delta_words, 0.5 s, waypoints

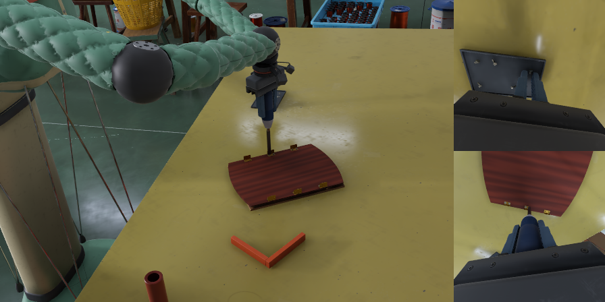R 54 717 1330, 0 100 3, -76 2 -66, 36. L 73 879 1690, 0 100 0, -43 0 -90, 10. Camera 1655, -5 54 84, 100 9 0

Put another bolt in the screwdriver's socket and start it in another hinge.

R left 1 down 5 away 1 tipaway 0 close 36 L right 0 close 10
